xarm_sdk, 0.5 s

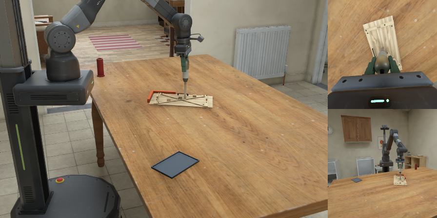R 614 146 933, 9 -2 -100, -34 -94 -1, 34. Base. Camera 452 -1508 1420, 3 92 -39, 100 -3 0
arm.set_servo_cartesian([614.0, 146.3, 932.8, -179.4, -5.0, -19.7])
arm.set_gripper_position(263)
base.move(0.0, 0.0, 0.0)

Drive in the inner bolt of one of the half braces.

arm.set_servo_cartesian([613.3, 146.0, 928.5, -179.3, -5.1, -20.6])
arm.set_gripper_position(11)
base.move(-0.1, -0.1, 0.0)
